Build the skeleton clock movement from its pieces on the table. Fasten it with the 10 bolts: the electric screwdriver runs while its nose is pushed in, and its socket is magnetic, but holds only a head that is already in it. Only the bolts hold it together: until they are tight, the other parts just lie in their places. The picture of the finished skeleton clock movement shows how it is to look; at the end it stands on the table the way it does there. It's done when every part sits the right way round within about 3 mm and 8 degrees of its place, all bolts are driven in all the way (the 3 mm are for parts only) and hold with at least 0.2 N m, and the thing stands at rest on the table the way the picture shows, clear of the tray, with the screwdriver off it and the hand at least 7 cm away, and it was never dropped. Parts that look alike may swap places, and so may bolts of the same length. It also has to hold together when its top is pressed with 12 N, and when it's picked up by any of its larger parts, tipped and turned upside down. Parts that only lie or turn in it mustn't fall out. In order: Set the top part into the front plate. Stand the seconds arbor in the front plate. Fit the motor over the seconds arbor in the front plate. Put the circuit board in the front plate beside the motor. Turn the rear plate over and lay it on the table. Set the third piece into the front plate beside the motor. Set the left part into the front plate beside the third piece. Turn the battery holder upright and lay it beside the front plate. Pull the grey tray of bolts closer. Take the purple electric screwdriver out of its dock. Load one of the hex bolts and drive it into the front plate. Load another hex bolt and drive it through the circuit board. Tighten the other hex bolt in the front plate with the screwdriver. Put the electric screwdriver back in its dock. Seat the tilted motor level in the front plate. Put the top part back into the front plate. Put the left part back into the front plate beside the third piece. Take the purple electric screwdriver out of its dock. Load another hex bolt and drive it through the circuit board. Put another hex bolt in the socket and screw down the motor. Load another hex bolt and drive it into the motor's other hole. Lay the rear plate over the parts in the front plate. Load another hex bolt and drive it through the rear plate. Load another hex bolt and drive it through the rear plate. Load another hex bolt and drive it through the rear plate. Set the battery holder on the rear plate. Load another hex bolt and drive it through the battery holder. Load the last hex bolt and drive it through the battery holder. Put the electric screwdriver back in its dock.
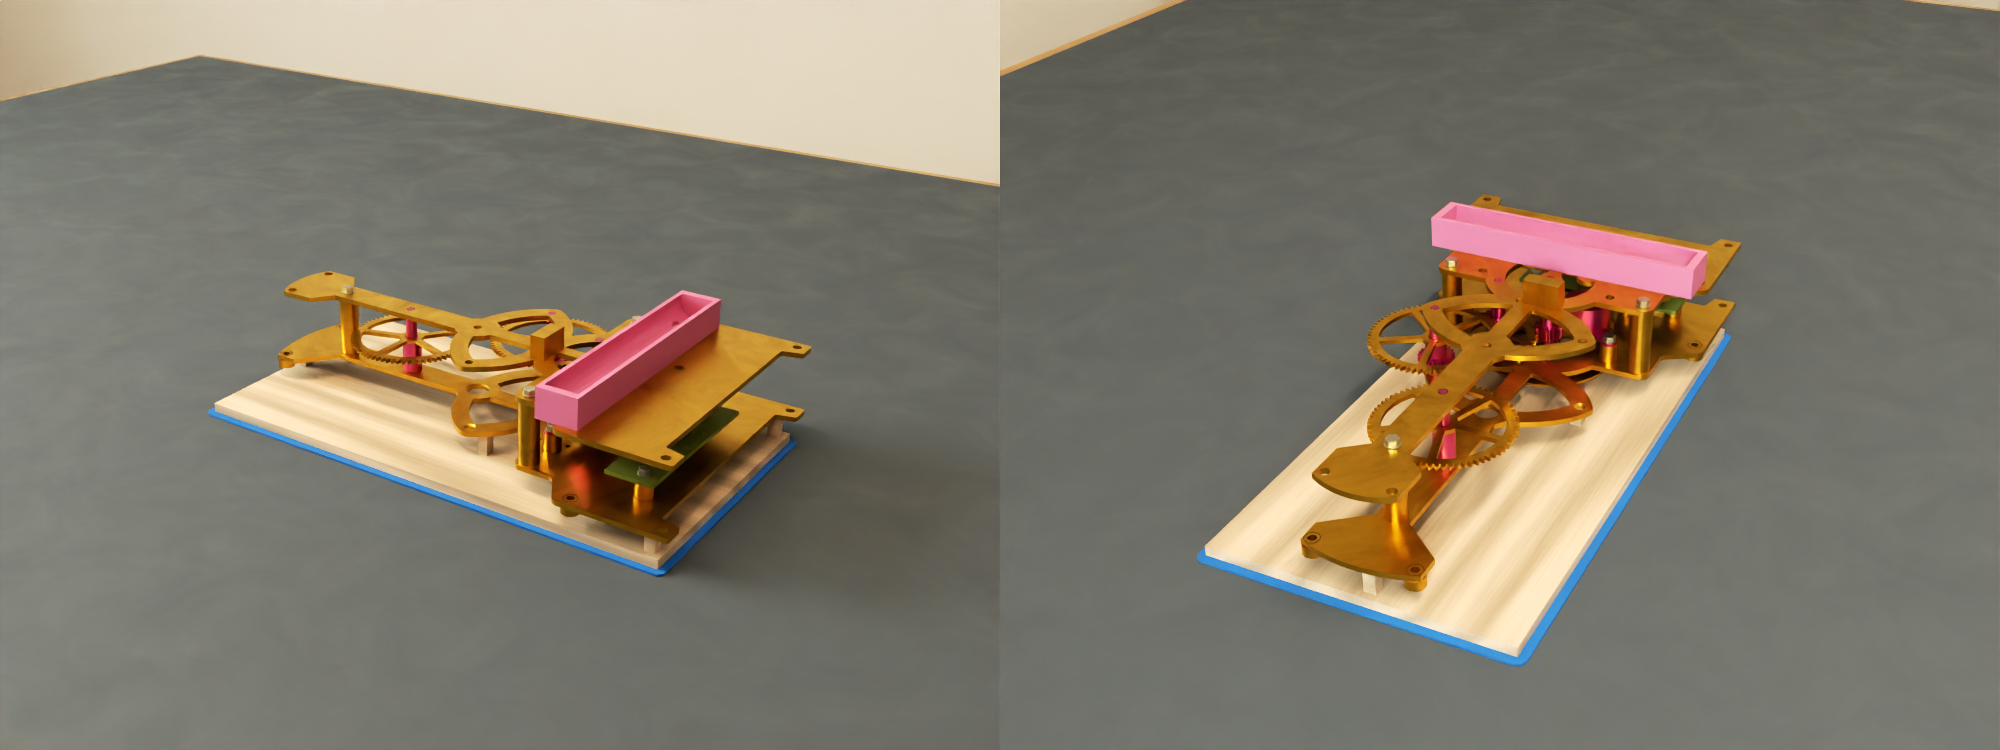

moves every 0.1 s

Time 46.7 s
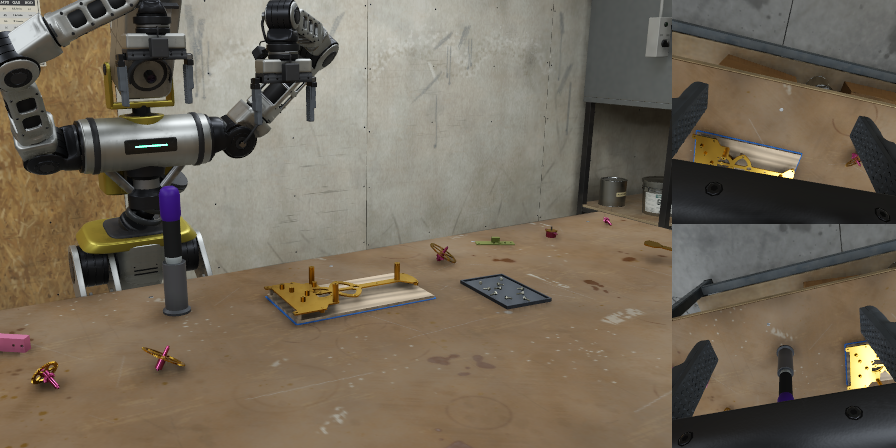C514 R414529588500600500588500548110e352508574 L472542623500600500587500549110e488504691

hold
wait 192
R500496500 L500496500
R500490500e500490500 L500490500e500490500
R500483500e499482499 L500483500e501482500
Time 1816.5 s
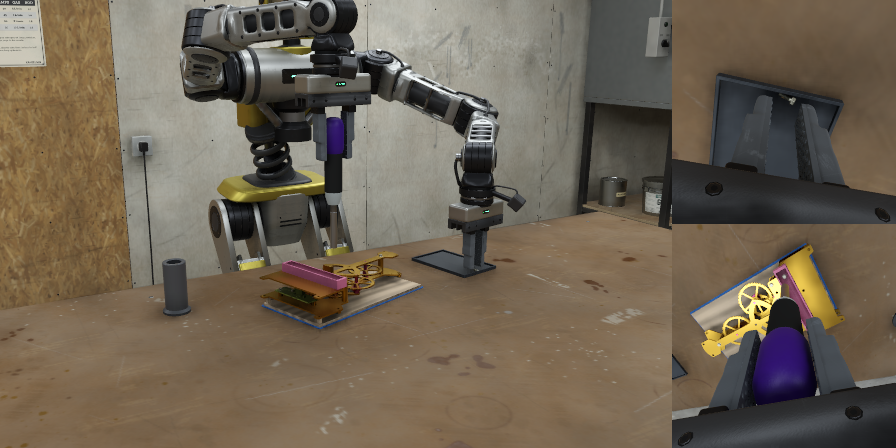C514 R500546524501600499413500451034e443498570 L568610582500600500422500437020e579545653

L500505500
L501502499
L501501498
hold
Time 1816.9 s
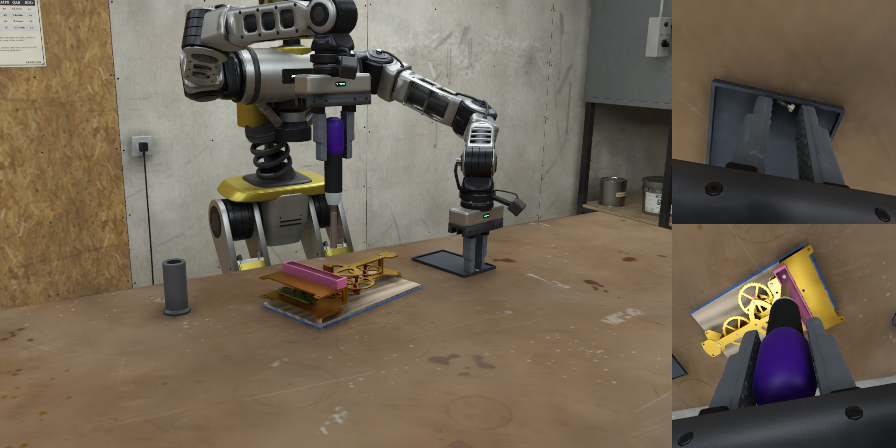C514 R500546524501600499413500451034e443498570 L569612582500600500422500437020e579545652

L500501499
hold
L500501499499500500497
hold
L500501500500500500497
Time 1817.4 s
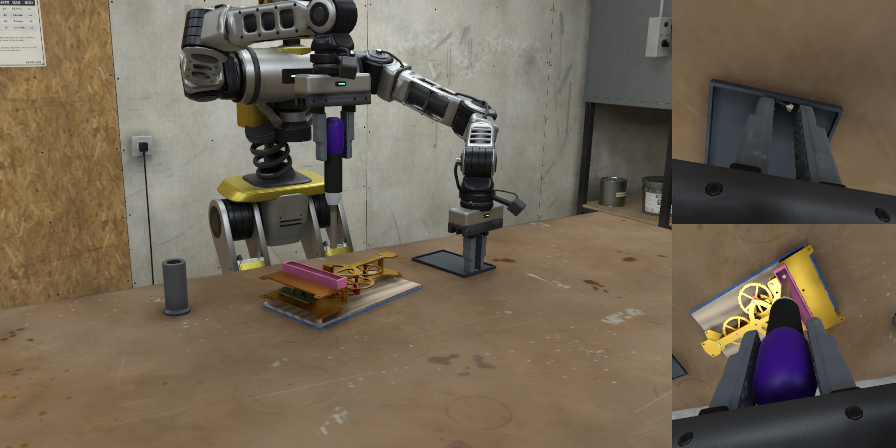C514 R500545524501600499413500451034e443498570 L568612582500600500422500437017e579545653

hold
L501501500500500500497
hold
hold
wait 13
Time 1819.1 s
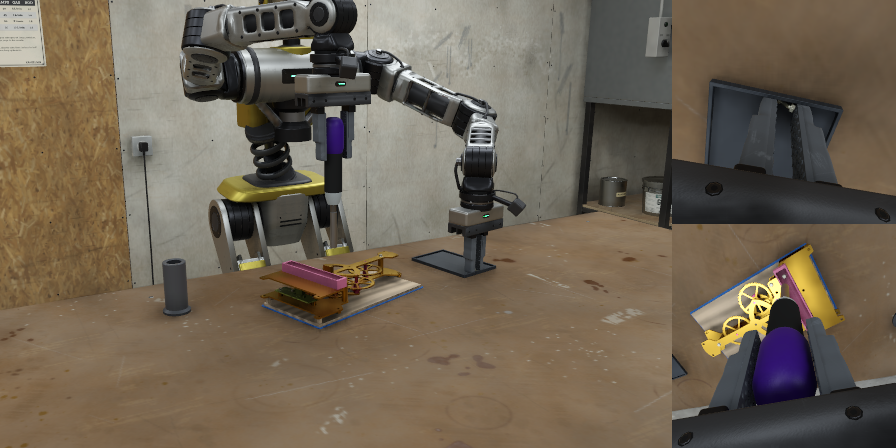C514 R500545524501600499413500451034e443498570 L568612582500600500422500437013e579545652

hold
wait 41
L497500504
L492498511
L487497517
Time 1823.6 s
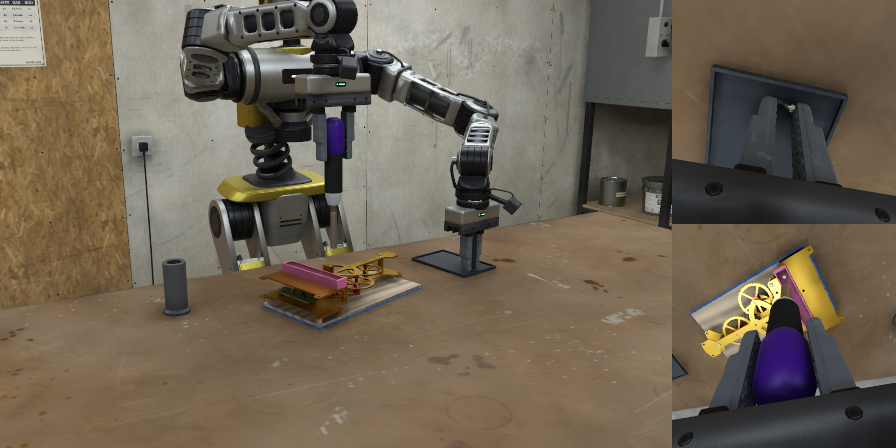C514 R500546524501600499413500451034e443498570 L566611585500600500422500437013e580545654

L486498518
L488501515
L491502510
L495502506
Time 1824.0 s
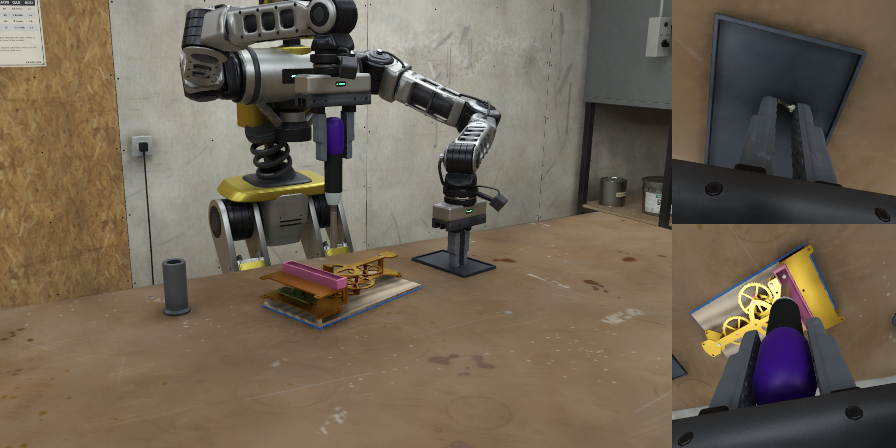C514 R500546524501600499413500451034e443498570 L561612590500600500422500437013e582546659

L498501503500500500506
hold
hold
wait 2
L500495500
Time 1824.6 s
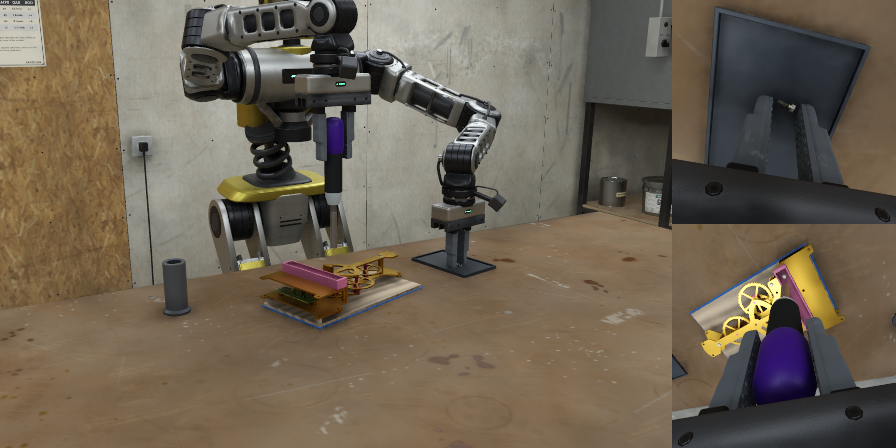C514 R500546524501600499413500451034e443498570 L561612591500600500422500437019e583546659

L500488500
L500485500
L500487500
L500492500
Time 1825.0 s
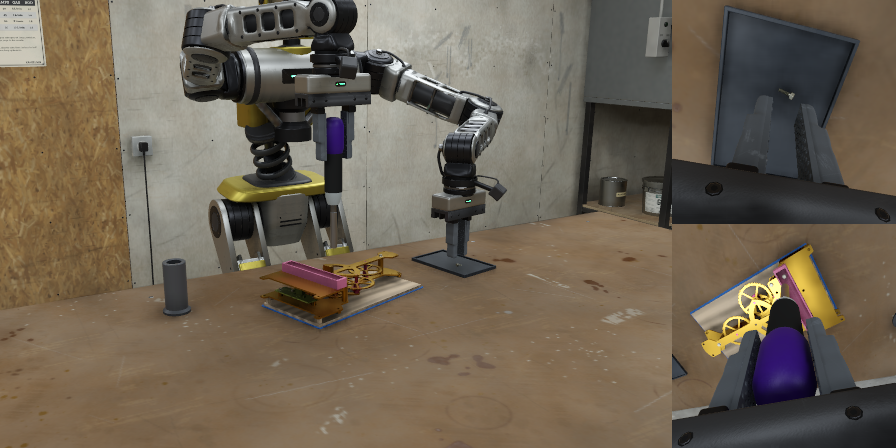C514 R500546524501600499413500451034e443498570 L561606591500600499422500437019e584544659

L500496500
hold
hold
hold
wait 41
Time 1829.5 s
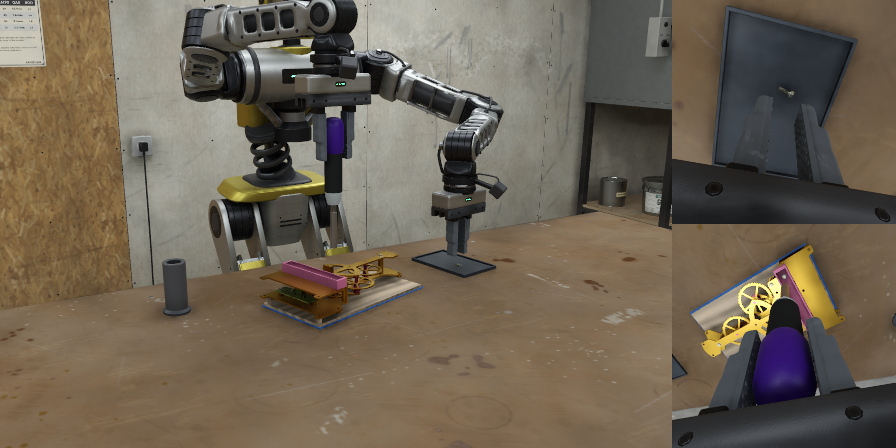C514 R500546524501600499413500451034e443498570 L561606591500600500422500437019e584544659

L500500500500502500497
L500500500500511500500
L501499500500521500497
L502498500500529500500
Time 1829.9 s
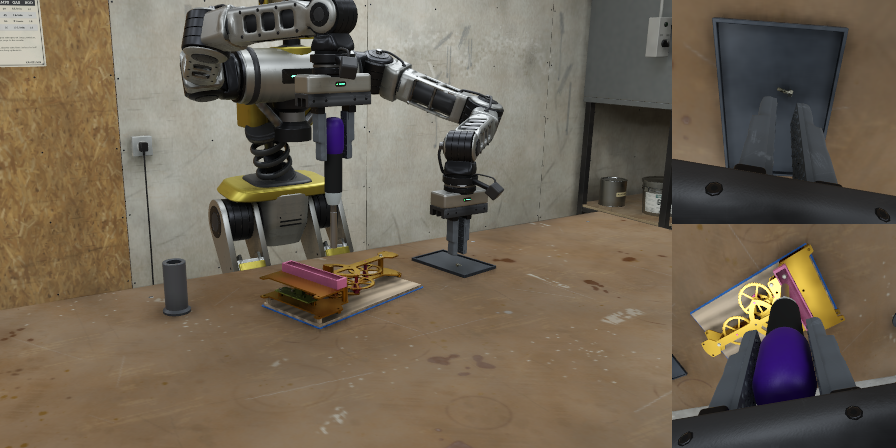C514 R500546524501600499413500451034e443498570 L561606591500600500413500450013e584543659

L502498500500534500500
L502499500500536500500
L502499500500536500500
L502499500500536500500
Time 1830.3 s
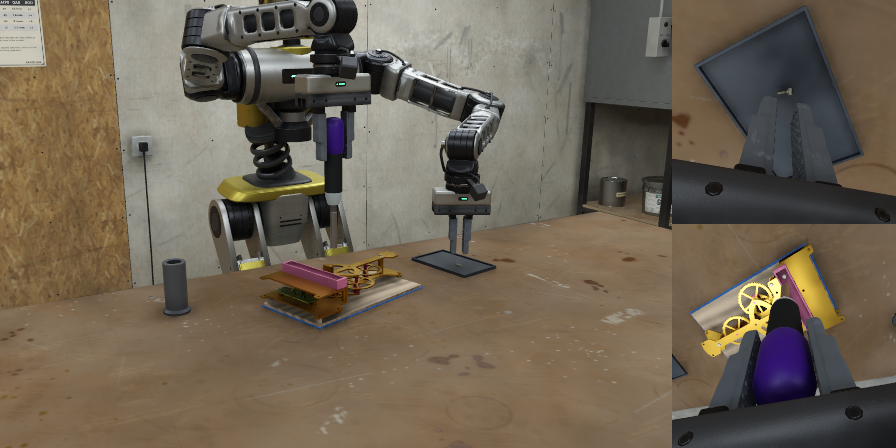C514 R500546524501600499413500451034e443498570 L562605591500600500400500501013e585541659

L502499499500536500503
L502499499500536500500
L502499499500536500497
L502499500500535500500
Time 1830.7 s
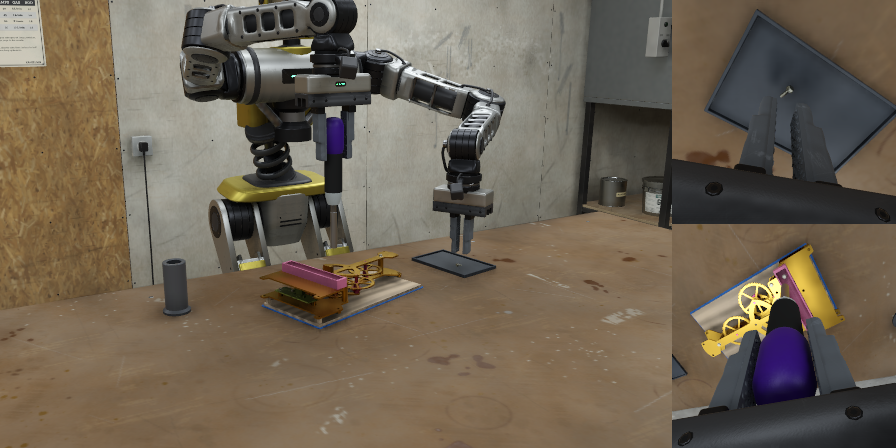C514 R500546524501600499413500451034e443498570 L563605590500600500418500558013e585540659

L502499500500533500500
L502499500500529500500
L502499500500523500500
L501499501500517500500
